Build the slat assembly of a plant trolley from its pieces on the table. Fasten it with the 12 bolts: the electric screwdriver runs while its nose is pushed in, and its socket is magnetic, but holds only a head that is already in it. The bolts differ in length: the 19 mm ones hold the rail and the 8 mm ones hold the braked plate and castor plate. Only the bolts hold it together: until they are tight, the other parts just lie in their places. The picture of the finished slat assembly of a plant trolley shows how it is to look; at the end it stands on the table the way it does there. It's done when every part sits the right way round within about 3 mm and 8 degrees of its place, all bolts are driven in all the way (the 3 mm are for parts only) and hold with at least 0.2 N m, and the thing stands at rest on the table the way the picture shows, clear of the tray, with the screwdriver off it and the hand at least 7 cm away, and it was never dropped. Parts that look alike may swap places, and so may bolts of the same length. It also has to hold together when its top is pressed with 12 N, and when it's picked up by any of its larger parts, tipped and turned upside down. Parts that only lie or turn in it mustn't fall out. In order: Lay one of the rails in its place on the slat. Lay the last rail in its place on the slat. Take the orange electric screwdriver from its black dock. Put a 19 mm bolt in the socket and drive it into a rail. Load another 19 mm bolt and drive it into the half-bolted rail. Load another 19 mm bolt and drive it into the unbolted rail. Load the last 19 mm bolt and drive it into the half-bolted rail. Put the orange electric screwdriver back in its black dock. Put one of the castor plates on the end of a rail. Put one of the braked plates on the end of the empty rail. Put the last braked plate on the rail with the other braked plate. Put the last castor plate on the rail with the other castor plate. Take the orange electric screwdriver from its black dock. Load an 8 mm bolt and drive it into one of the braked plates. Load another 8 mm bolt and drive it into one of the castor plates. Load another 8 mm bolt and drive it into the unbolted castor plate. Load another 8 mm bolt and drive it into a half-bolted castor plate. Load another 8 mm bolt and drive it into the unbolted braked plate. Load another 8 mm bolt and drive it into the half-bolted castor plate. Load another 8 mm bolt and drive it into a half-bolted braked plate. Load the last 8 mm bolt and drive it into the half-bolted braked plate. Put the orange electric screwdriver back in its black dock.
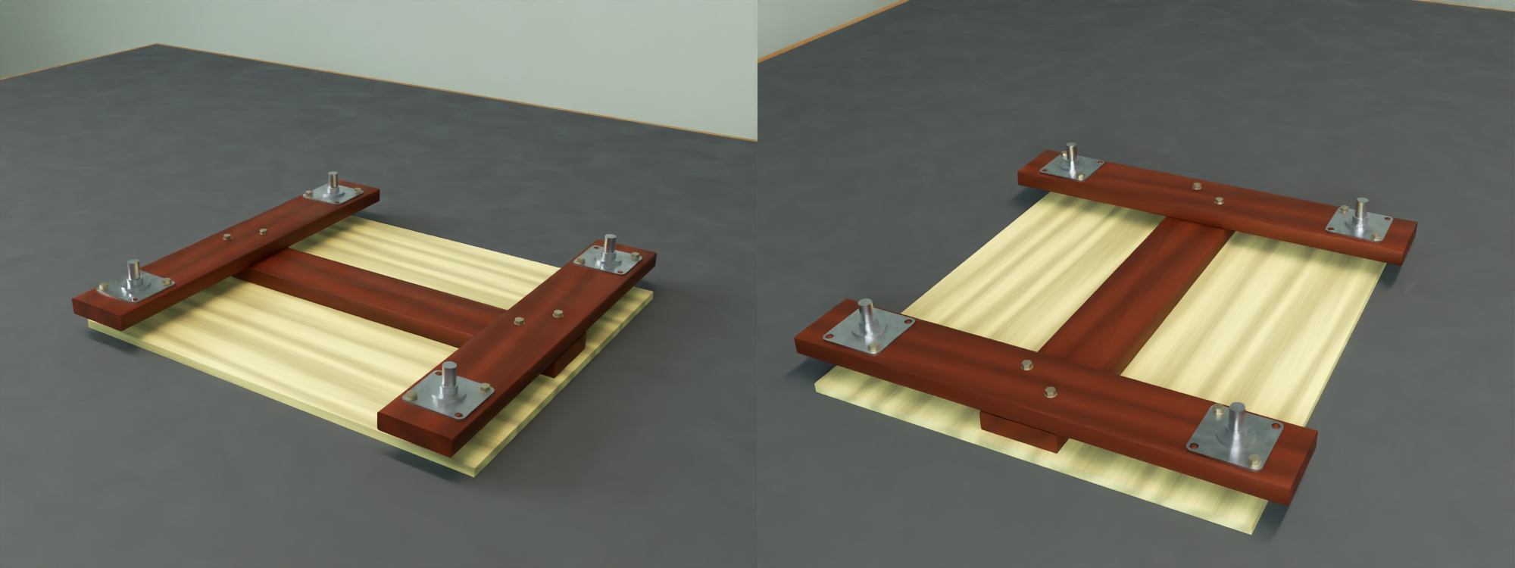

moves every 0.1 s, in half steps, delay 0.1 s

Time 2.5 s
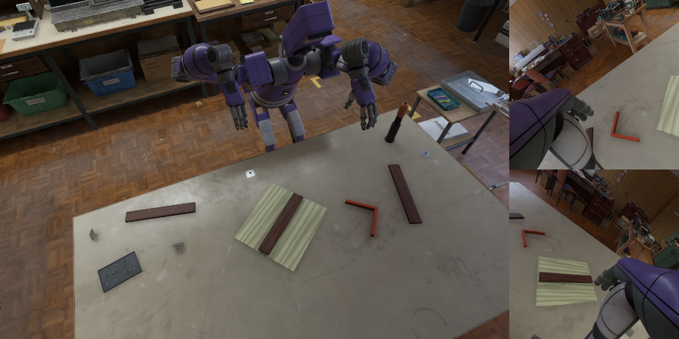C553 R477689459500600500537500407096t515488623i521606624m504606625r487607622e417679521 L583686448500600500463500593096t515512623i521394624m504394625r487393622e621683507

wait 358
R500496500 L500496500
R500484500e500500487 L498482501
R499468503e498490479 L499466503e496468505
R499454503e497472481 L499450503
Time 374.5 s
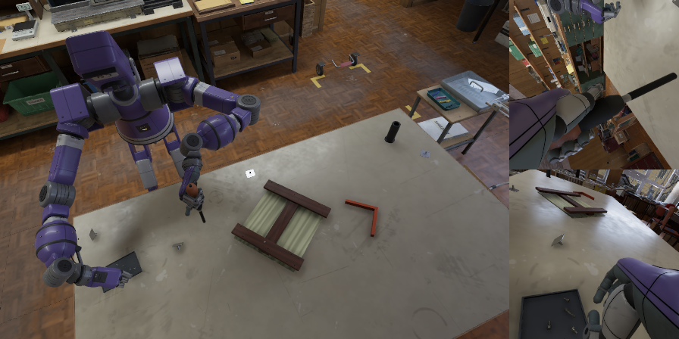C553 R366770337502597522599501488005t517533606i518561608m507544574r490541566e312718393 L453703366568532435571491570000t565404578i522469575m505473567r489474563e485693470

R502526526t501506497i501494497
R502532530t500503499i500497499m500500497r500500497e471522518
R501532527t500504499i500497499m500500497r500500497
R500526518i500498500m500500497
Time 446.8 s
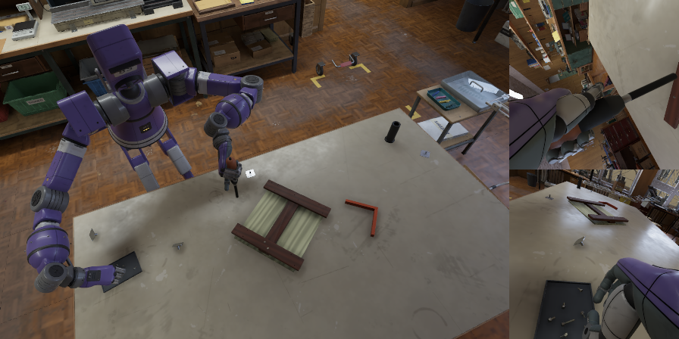C553 R359769338498597523600500509005t518533607i518562608m506543574r490540566e307719388 L484703394583533455551490586000t565404578i521470574m505474566r489475562e489693502

hold
hold
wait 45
Rt500501499i500499502
Rt500504495i499495508
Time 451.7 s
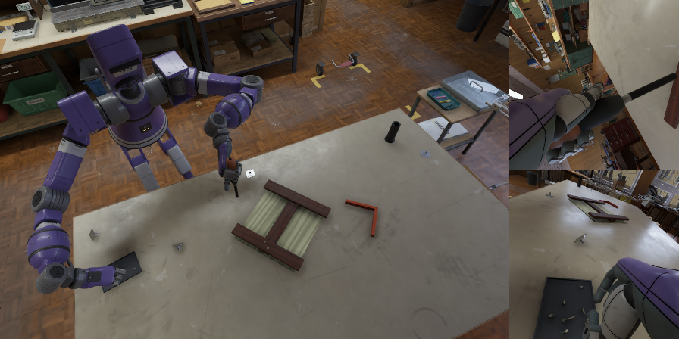C553 R359770338497597522600501509005t518533607i518562608m506543574r490540566e308719388 L484703394583533455551490586000t565404578i521470574m505474566r489475562e489693502

Rt501509486i499492514
Rt502510482i499488513
Rt503507481
Rt502504489
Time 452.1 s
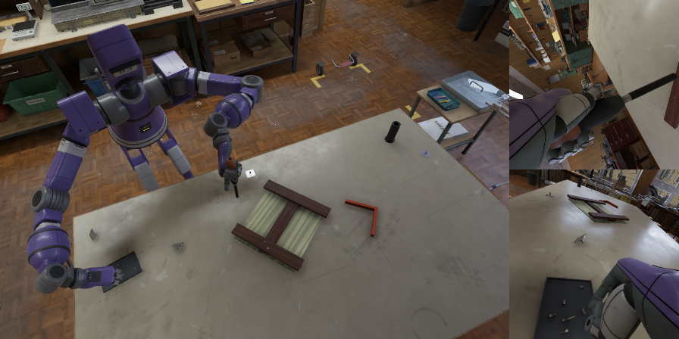C553 R359770338497597522600501509000t519542591i516554625m506543574r490540566e308719388 L484703394583533455551490586000t565404578i521470574m505474566r489475562e489693502

Rt501501493i501496499
Rt500500496i501496499
Rt500500497
hold
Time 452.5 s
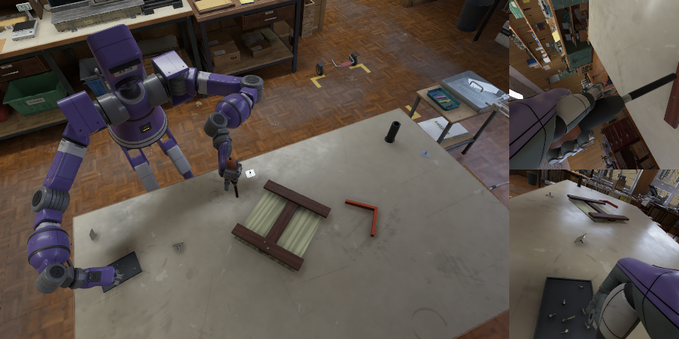C553 R359770338497597522600501509000t521544581i518547624m506543574r490540566e308719388 L484703394583533455551490586000t565404578i521470574m505474566r489475562e489693502

Ri499501501
hold
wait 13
R494504505
R485506510
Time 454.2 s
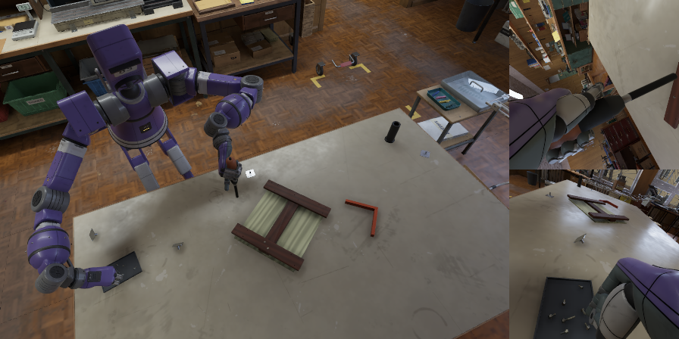C553 R359770338497597522600501509000t521544580i517547624m506543574r490540566e308719388 L484703394583533455551490586000t565404578i521470574m505474566r489475562e489693502

R476510515
R472512519
R476514515
R484514508
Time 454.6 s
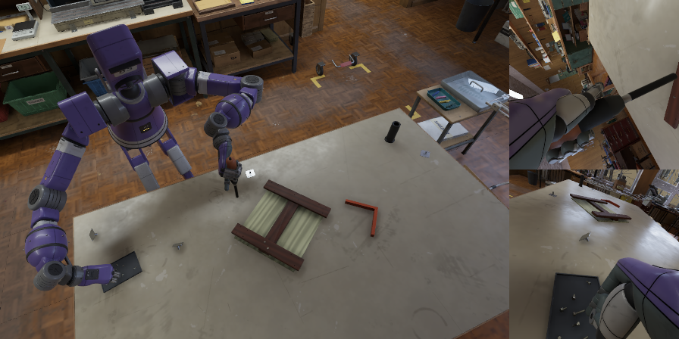C553 R355772341497597522600501509000t521544580i517547624m506543574r490540566e303719390 L484703394583533455551490586000t565404578i521470574m505474566r489475562e489693502

R493514504
R496514502
R501510502
R502506504
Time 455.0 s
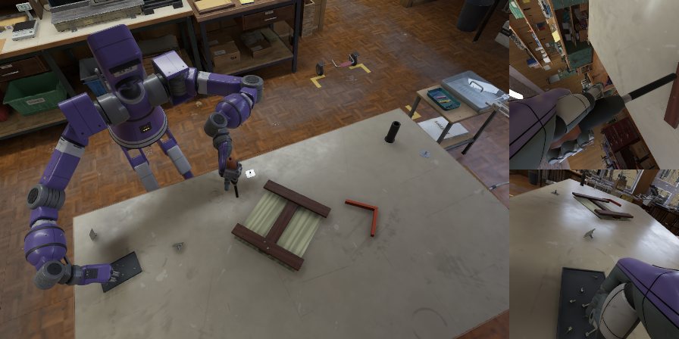C553 R352775342497597522600501509000t521544580i517547624m506543574r490540566e301720392 L484703394583533455551490586000t565404578i521470574m505474566r489475562e489693502

R503504505
R502502508i500502501
R504500507
R504500507
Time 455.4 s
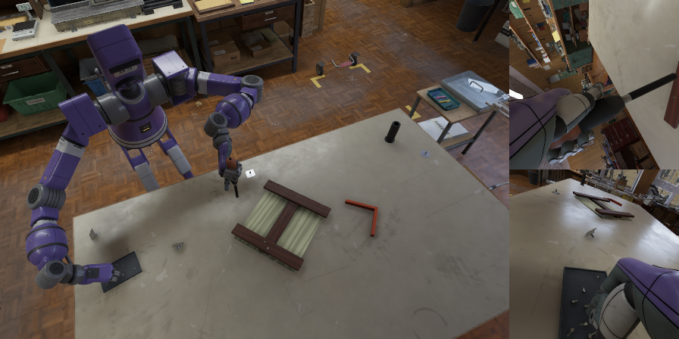C553 R353776343497597522600501509000t521544580i517547624m506543574r490540566e301721392 L484703394583533455551490586000t565404578i521470574m505474566r489475562e489693502

R503500505
R503498505
R505498506
R504500507
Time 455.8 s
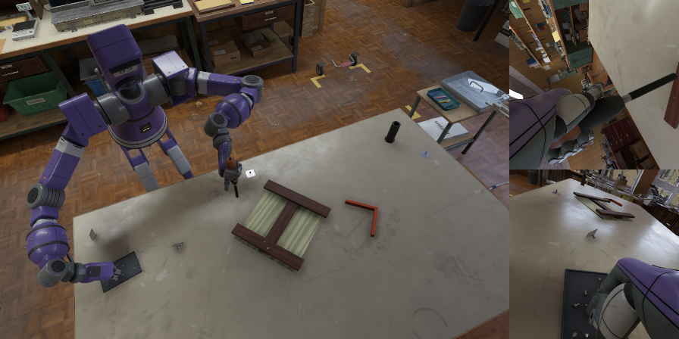C553 R354776344497597522600501509000t521544580i517548625m506543574r490540566e300721393 L484703394583533455551490586000t565404578i521470574m505474566r489475562e489693502

R504502507
R505500506
R505500504
R504498503
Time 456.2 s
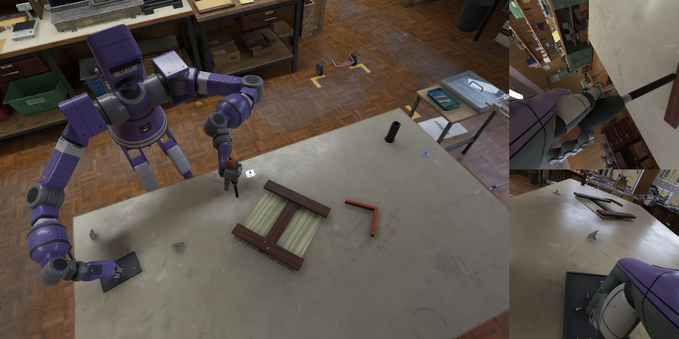C553 R355776346497597522600501509000t521544580i517548625m506543574r490540566e299721393 L484703394583533455551490586000t565404578i521470574m505474566r489475562e489693502

R501494502
R498488501
R497486499
R496486497
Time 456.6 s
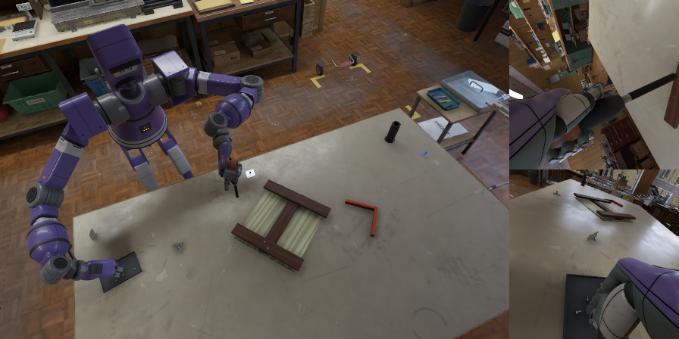C553 R355775346497597522600501509000t521544580i517548625m506543574r490540566e298721393 L484703394583533455551490586000t565404578i521470574m505474566r489475562e489693502

R503486492500498500500
R510488484
R518488475500496500500
R522486468499496498500
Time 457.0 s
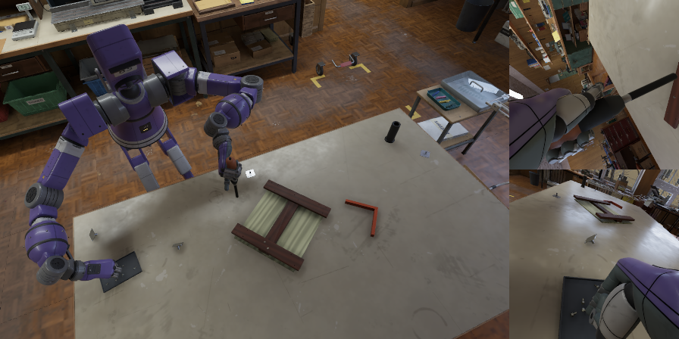C553 R356772344497597522599501510000t521544580i517548625m506543574r490540566e300720392 L484703394583533455551490586000t565404578i521470574m505474566r489475562e489693502

R519488472
R512492485500498500500
R506496495
hold
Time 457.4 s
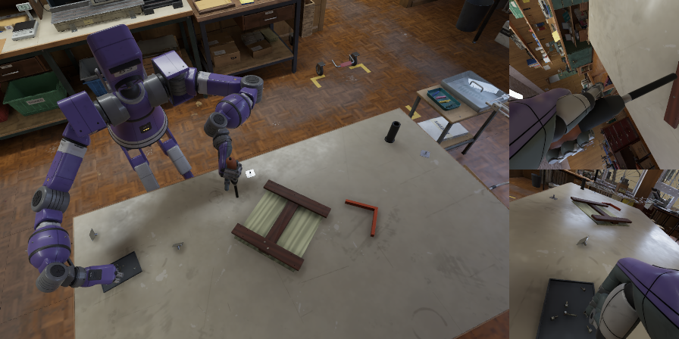C553 R359770339497597522599500512000t521544580i517548625m506543574r490540566e308719388 L484703394583533455551490586000t565404578i521470574m505474566r489475562e489693502

R500500500
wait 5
Rt500500507i499507502
Rt498493527i497525504
Rt496470542i497543502
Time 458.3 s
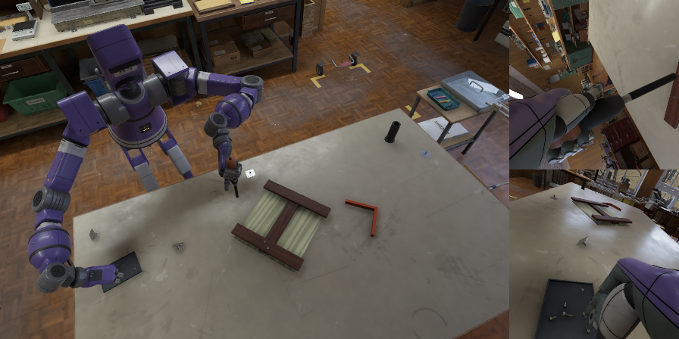C553 R360770339497597522599500513000t521544582i517550625m506543574r490540566e308719388 L484703394583533455551490586000t565404578i521470574m505474566r489475562e489693502

Rt496452535i499544498
Rt496451516i500536495
Rt499471502
Rt499487499
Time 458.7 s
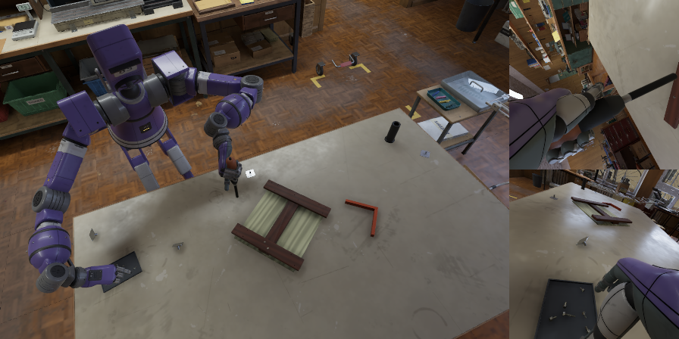C553 R360770339497597522599500513061t515496624i515599626m506543574r490540566e308719388 L484703394583533455551490586000t565404578i521470574m505474566r489475562e489693502

Rt500495499
hold
hold
hold
Rt500501501i500498501
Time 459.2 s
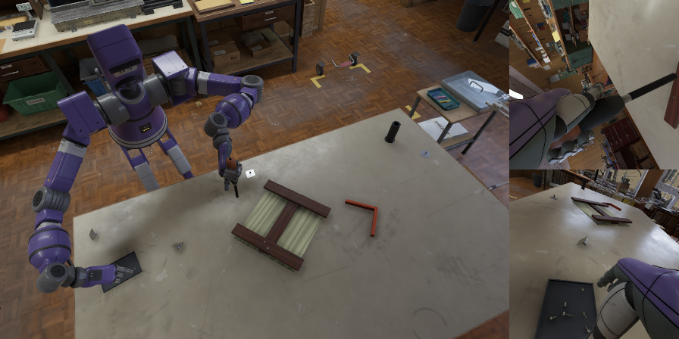C553 R360770339497597522599500513072t515488623i515606624m506543574r490540566e308719388 L484703394583533455551490586000t565404578i521470574m505474566r489475562e489693502

Rt500507502i500493502
Rt500512501i500489501
Rt500514501i500488501
Ri500489495
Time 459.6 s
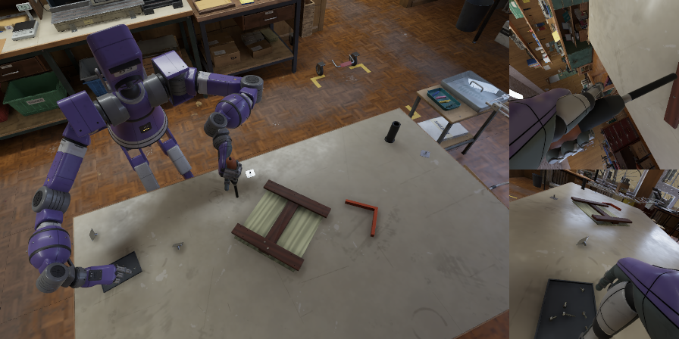C553 R360770339497597522599500513060t515495624i515596626m506543574r490540566e308719388 L484703394583533455551490586000t565404578i521470574m505474566r489475562e489693502

Ri500488488
Ri501488483
Rt500499497i501490487
Rt500504494i501490494
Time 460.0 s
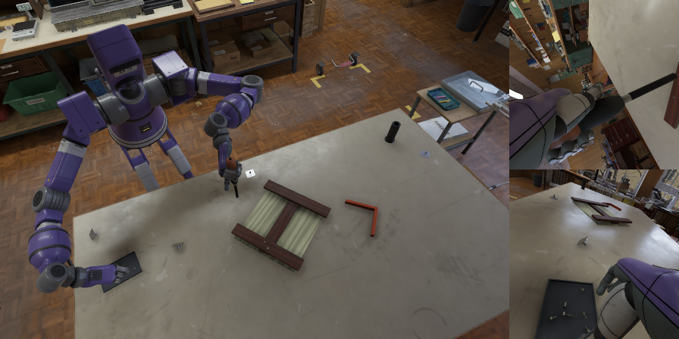C553 R360770339497597522599500513043t515504625i516579611m506543574r490540566e308719388 L484703394583533455551490586000t565404578i521470574m505474566r489475562e489693502

Rt500510486i501490498
Rt500511484i501489500
Rt500510487i501489500
Rt501509494i501495500
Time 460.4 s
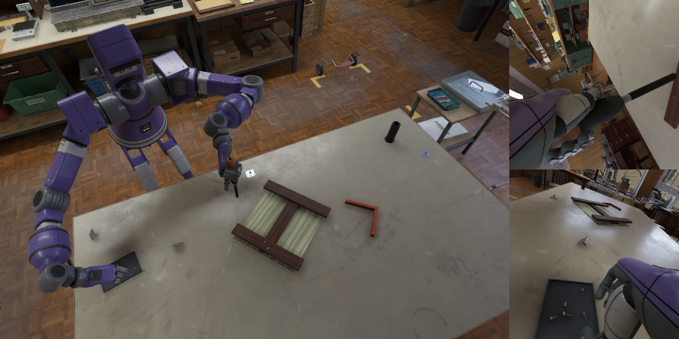C553 R360770339497597522599500513027t516514613i517568608m506543574r490540566e308719388 L484703394583533455551490586000t565404578i521470574m505474566r489475562e489693502

Rt501510498i500496500
Rt501511500i500498500
Rt501509500
Rt500502500i500498499
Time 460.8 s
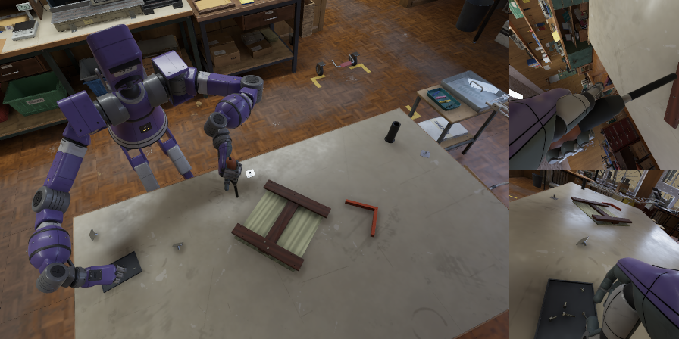C553 R360770339497597522599500513011t517527607i518562608m506543574r490540566e308719388 L484703394583533455551490586000t565404578i521470574m505474566r489475562e489693502

Rt501499498i501496498m500500498r500500499
Rt500501498i501494497m500500497r500500497
Rt501504497i501494497m500500497
Rm500500497r500500497
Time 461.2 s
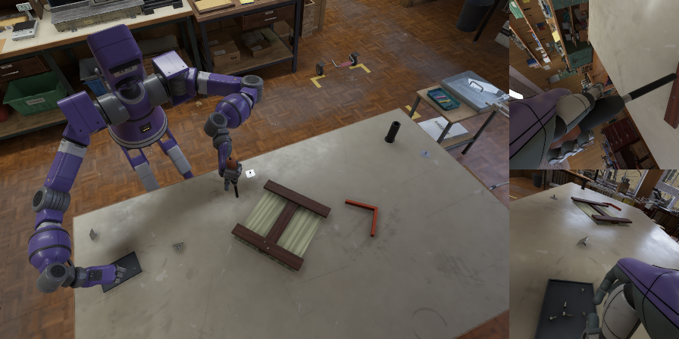C553 R360770339497597522599500513006t517529605i519557606m506543572r490540564e308719388 L484703394583533455551490586000t565404578i521470574m505474566r489475562e489693502

Rt500499502i499505503m500500503r500500502
Rt500501501i499506503m500500502r500500503
hold
Rt500502500m500500501
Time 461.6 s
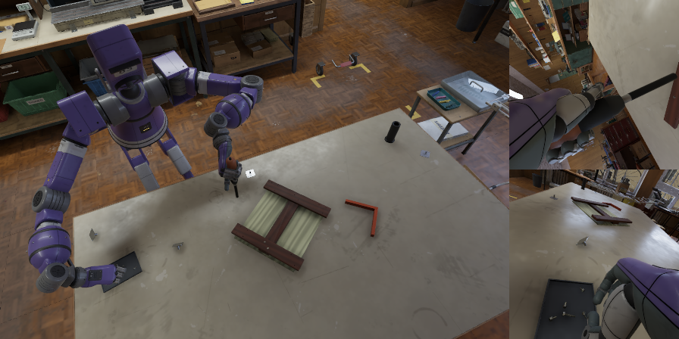C553 R360770339497597522599500513005t518532606i518560608m507543573r490540565e308719388 L484703394583533455551490586000t565404578i521470574m505474566r489475562e489693502

Rt500501501
Rt500500501
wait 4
Re498492496
Re493484495
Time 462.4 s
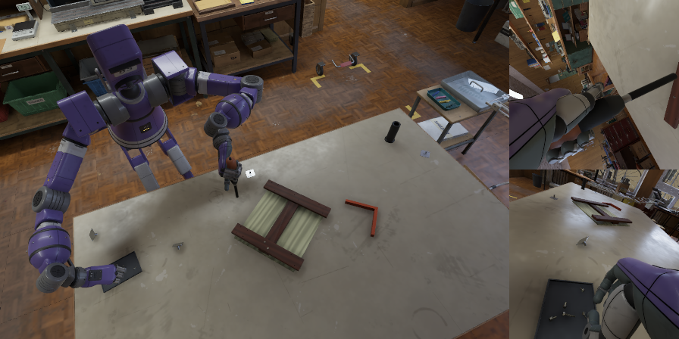C553 R360770339497597522599500513004t518533606i518561608m507543574r490540566e308719388 L484703394583533455551490586000t565404578i521470574m505474566r489475562e489693502

Re489478492
Re489476492
Re492476493
Re494476492
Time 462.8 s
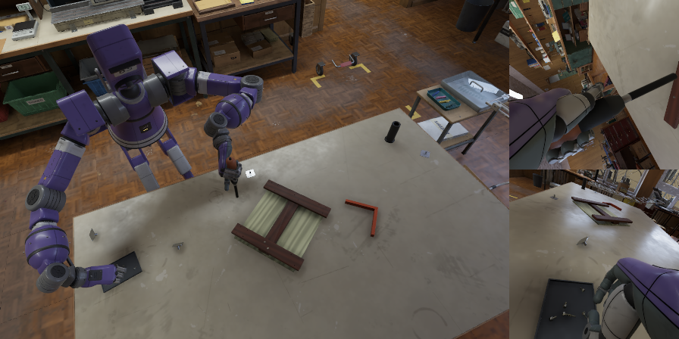C553 R360770339497597522599500513004t518533606i518561608m507543574r490540566e306715387 L484703394583533455551490586000t565404578i521470574m505474566r489475562e489693502

hold
hold
R500502500
hold
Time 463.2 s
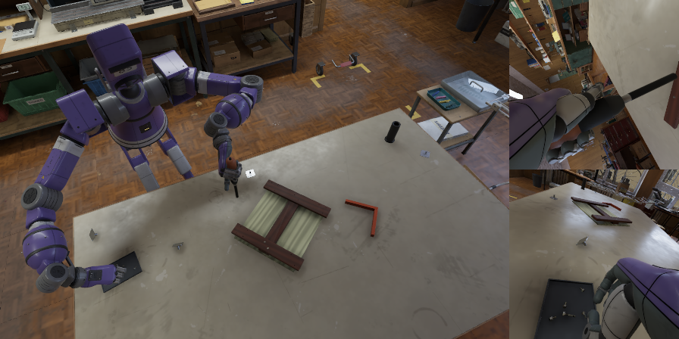C553 R360770339497597522599500513004t518533606i518561608m507543574r490540566e305712386 L484703394583533455551490586000t565404578i521470574m505474566r489475562e489693502

hold
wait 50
R499504503t500501500
R497510511
R494520519500502500500i500499500
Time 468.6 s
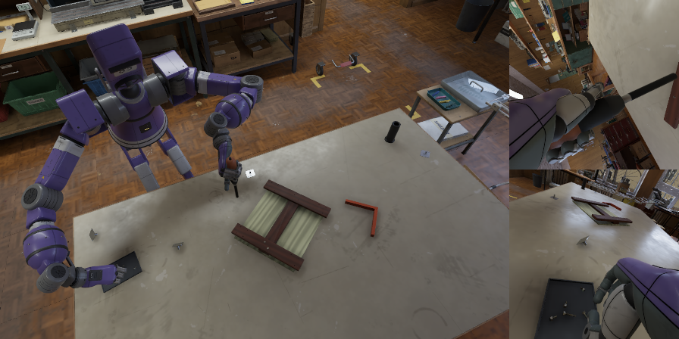C553 R360770339497597522599500513004t518533606i518561608m507543574r490540566e305712386 L484703394583533455551490586000t565404578i521470574m505474566r489475562e489693502

R492528524500504500500t500503499i500496499m500500499r500500499
R492532527500504500500t500505497i501494497m500500497r500500497
R493528522500504500500t500506497i501494497
R494522514t501505498i501495498m500500497r500500497
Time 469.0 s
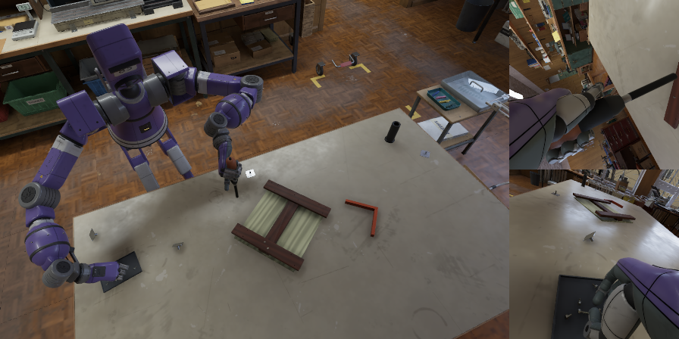C553 R358776344497597522599501510000t518537604i519556606m507543572r490540564e301714389 L484703394583533455551490586000t565404578i521470574m505474566r489475562e489693502

R497520506m500500497r500500497
R499516503t500496503i499504503m500500502r500500503
R500512500t499496503m499501504
R500506500
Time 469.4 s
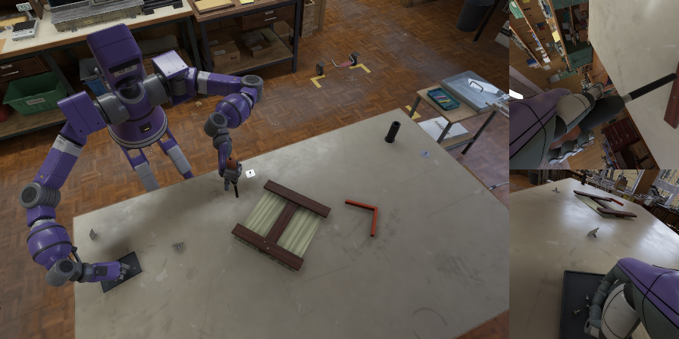C553 R358780346497597522600500510000t518540604i519554606m507543570r490540562e299715390 L484703394583533455551490586000t565404578i521470574m505474566r489475562e489693502

Rm500500502
Rm500500501
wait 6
R500502500
hold
hold
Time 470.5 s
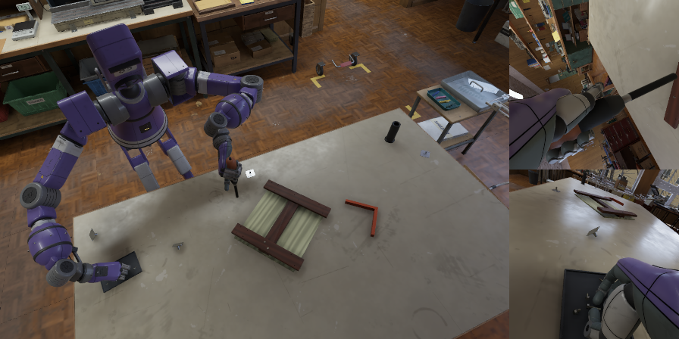C553 R358781346497597522600500510000t517536606i518558608m506544574r490540566e300716390 L484703394583533455551490586000t565404578i521470574m505474566r489475562e489693502

R498502501
R498504501
hold
R499504503
Rt500499500
R498502505
hold
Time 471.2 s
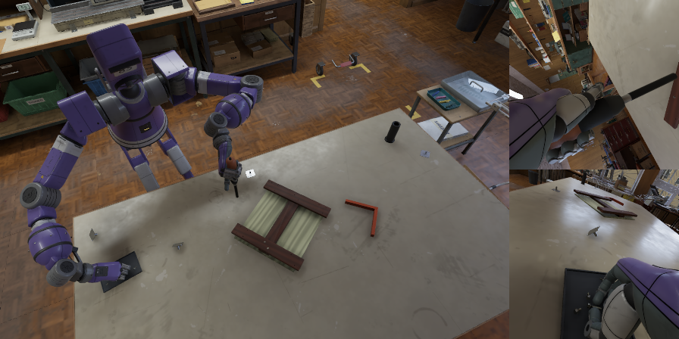C553 R358781346498598522600500510000t517536606i518558608m506544574r490540566e300716390 L484703394583533455551490586000t565404578i521470574m505474566r489475562e489693502

Rt500499501
Rt500503500i500496500
Rt500504500
Ri500495500
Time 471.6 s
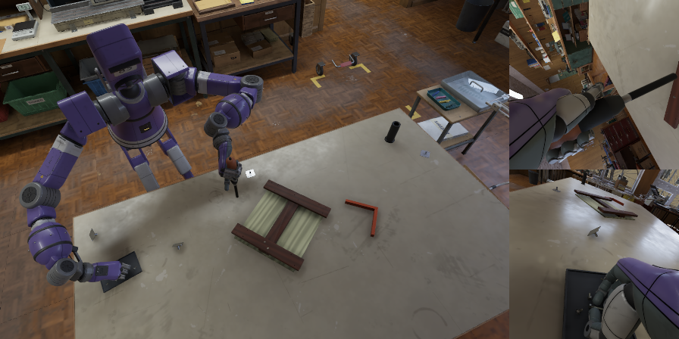C553 R357781346498597522600500510000t517537606i519557608m506544574r490540566e299716390 L484703394583533455551490586000t565404578i521470574m505474566r489475562e489693502

Rt500503500i500495500
Rt500503500
Rt500498500i500499500
Rt500501499i500498499m500500499r500500499
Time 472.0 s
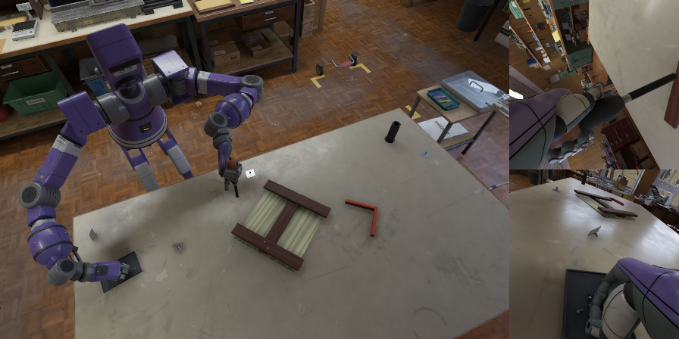C553 R358781346498597522600500510000t517540606i519553608m506544574r490540566e299716390 L484703394583533455551490586000t565404578i521470574m505474566r489475562e489693502

Rt501502498i501497498m500500497r500500497
hold
Rt501503499m500500497r500500497e511546517
Ri500497499m500500497r500500497
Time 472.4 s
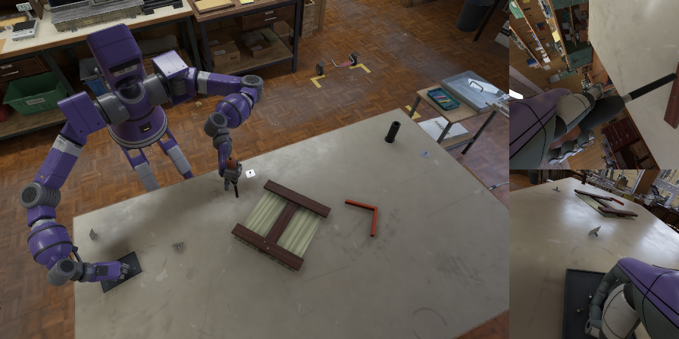C553 R357781346497598522599501510000t518539605i520552607m506544571r490540563e299716390 L484703394583533455551490586000t565404578i521470574m505474566r489475562e489693502

Rt500504498m500500497
Rt500503499m500500497r500500497
R500498500m500500497r500501498
R500494500r500501498
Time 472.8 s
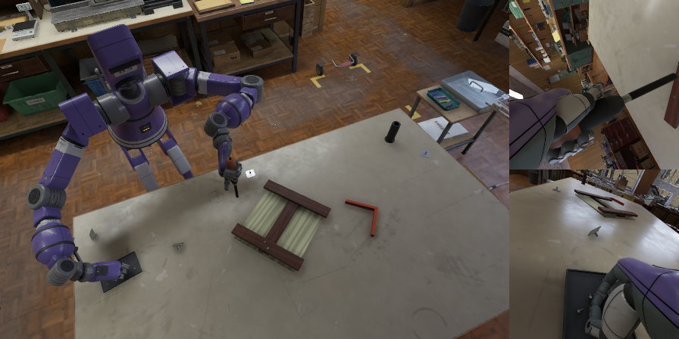C553 R357781346497597522600500510000t518540606i519552608m506544567r490540560e300721393 L484703394583533455551490586000t565404578i521470574m505474566r489475562e489693502

R500488500m500501498
R500480500r500501499
R499474498m500501499r500501499
R499474498m500500499
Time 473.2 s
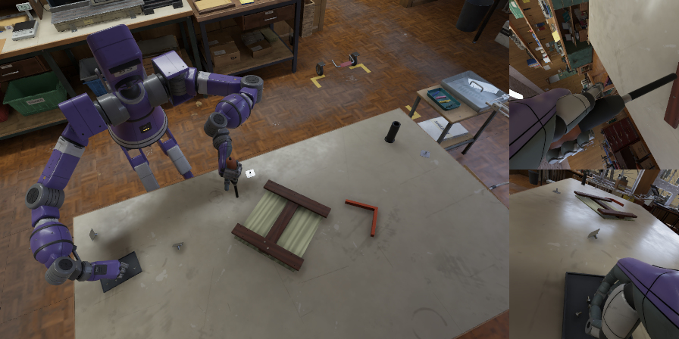C553 R357778346497597522600501510000t518539606i519552608m506545565r490542558e299720393 L484703394583533455551490586000t565404578i521470574m505474566r489475562e489693502

R500478500
R500486500
R500492500
hold
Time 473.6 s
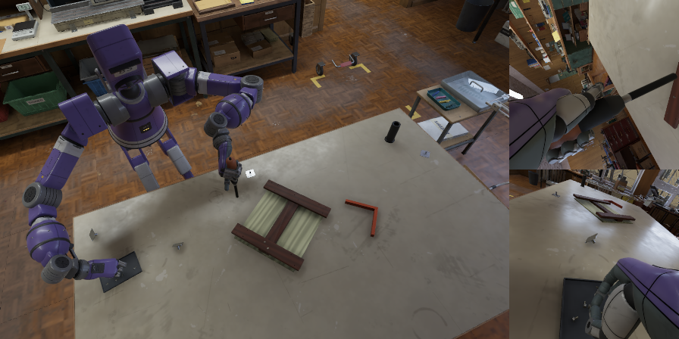C553 R357774346497598522600501510000t518539606i519552608m506545564r490542558e298719392 L484703394583533455551490586000t565404578i521470574m505474566r489475562e489693502

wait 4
Ri501497498
hold
hold
hold
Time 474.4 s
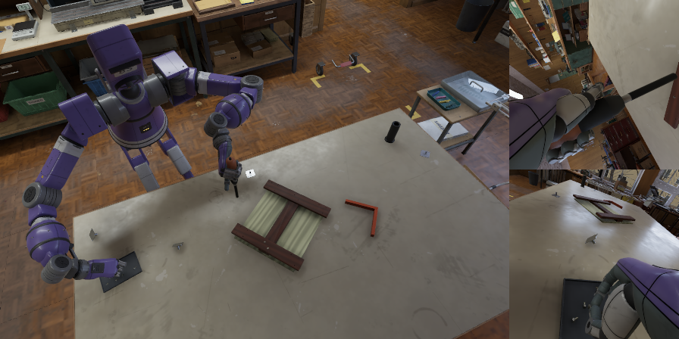C553 R357774346497597522600501510000t518540606i519552608m506545564r490542558e298719392 L484703394583533455551490586000t565404578i521470574m505474566r489475562e489693502

hold
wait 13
Rt501503499
hold
hold
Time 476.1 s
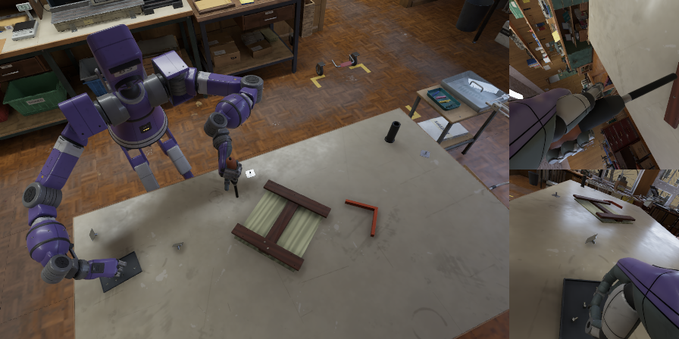C553 R357774346497597522600501510000t518540606i520552608m506545564r490542558e298719392 L484703394583533455551490586000t565404578i521470574m505474566r489475562e489693502

hold
hold
R500492500 L500498500499500503500
R500480500
R509460504503504501500 L502500499498502505500
